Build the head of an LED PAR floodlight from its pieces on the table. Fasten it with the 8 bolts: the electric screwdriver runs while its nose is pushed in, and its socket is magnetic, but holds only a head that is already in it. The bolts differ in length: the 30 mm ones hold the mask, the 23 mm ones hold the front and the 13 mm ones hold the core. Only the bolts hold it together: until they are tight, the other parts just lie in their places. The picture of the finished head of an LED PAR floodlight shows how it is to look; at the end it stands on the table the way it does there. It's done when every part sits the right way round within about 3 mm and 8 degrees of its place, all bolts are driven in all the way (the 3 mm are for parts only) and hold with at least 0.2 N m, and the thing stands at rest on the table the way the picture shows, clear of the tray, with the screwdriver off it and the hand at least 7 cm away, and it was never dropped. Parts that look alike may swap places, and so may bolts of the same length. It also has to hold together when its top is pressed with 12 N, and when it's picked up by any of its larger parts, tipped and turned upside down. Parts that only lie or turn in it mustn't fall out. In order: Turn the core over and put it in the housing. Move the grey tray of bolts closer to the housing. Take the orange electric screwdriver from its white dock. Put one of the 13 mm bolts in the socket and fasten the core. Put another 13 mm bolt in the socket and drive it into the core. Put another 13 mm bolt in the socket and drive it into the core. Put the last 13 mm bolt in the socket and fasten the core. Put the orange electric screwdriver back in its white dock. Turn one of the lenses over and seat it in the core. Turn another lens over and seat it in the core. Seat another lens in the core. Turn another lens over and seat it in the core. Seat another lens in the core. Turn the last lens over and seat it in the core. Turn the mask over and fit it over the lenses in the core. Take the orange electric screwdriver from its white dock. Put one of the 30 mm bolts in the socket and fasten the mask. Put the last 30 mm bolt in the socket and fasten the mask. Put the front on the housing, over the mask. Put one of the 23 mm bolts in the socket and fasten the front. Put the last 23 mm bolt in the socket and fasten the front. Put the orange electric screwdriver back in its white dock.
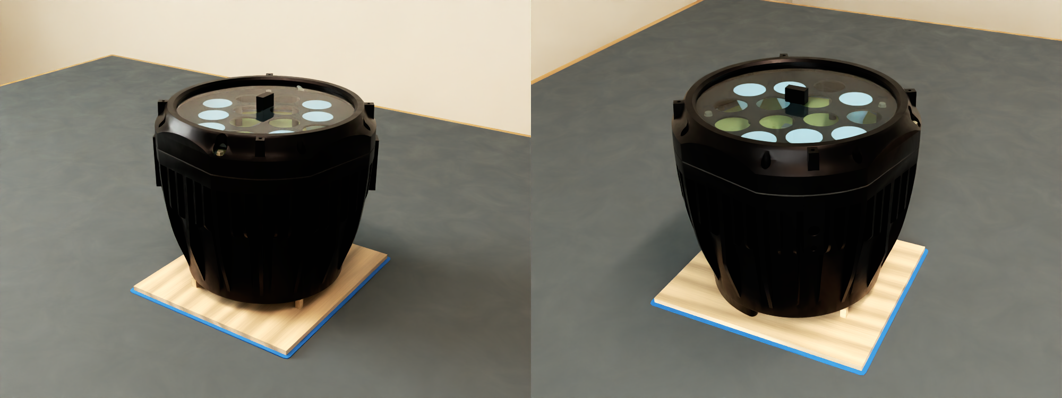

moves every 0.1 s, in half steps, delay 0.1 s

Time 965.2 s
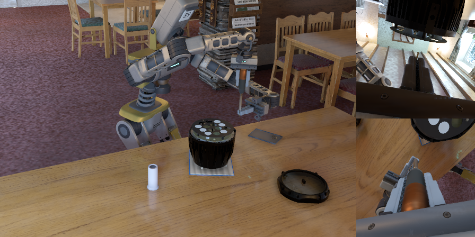C526 R578662674501600500401501515030e508618658 L577695673418507443558500418003e587691768

R500502500502454500500
R498502500502452500500
R500500500500450500500
R500500500500450500500e500504498
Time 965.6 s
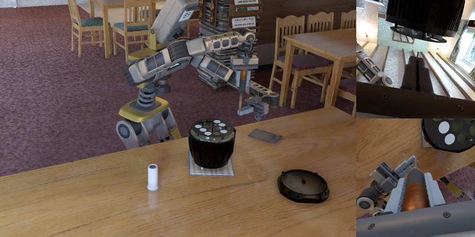C526 R577662673501600500402501481030e508620657 L577695673418507443558500418002e587691768

R500500500500450500500 L500500500498500502497
R498500500500450500500
R500500500500450500500
R500498500500450500500
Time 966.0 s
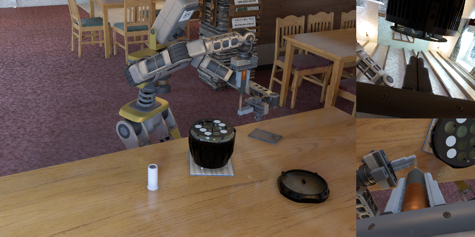C526 R578663673501600500416501446030e509622656 L577695673418506442558500418001e587692768

R500498500500450500500e502502500
R500500500500448500500
R500500500500450500500
R500500500500450500500
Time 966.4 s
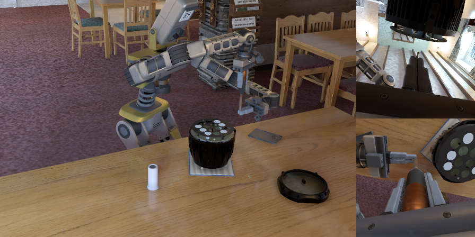C526 R578663673500600500443501418030e509623655 L577695673418506442558500418000e587692768

R500500500500450500500
R500498500500452500500
R500500500500462500500e502500502
R500500500500474500500
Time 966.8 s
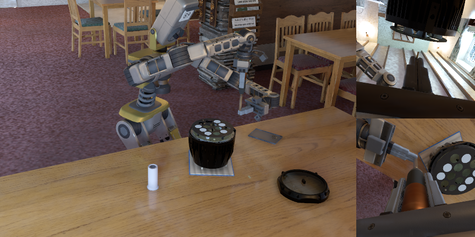C526 R578663673500600501475501403030e510625655 L577695673418506442558500418000e587692768

hold
L500498502500500500509
R500500500500500500500
hold
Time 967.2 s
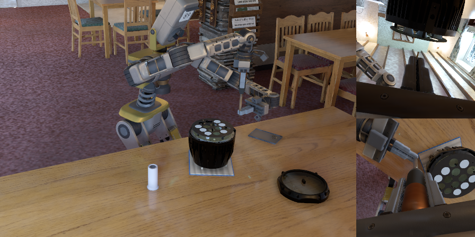C526 R578663673500600501483501401030e510625655 L577695673419506442558500418002e587692768

R500500500 L500498500500500500509
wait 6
L500500500500500500514
L500500500500500500507
hold
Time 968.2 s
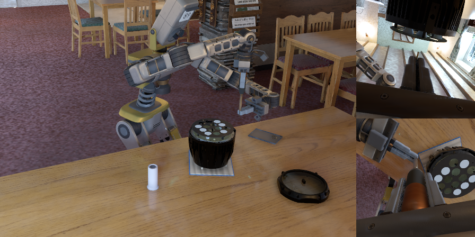C526 R578663673500600501483501401030e510625655 L577695673419506442558500418014e587692768

hold
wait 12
R500496500
R500492500
R500486502 L504500503
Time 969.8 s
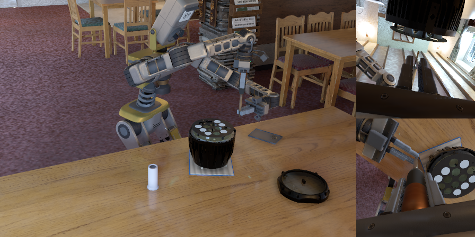C526 R578663673500600501483501401030e510625655 L577695673419506442558500418010e587692768

R500480502 L511498508
R497476495500498500500 L518496514
R500506500500500500500 L494502497
hold
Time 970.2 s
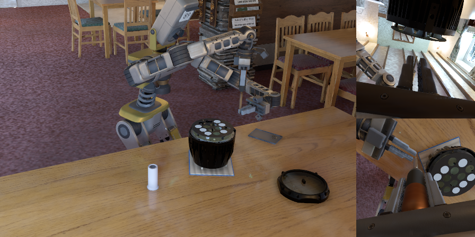C526 R578659673500600501484501401030e510624656 L580695675419506442558500419009e588692769

L491502492
hold
hold
R500496500 L500500502
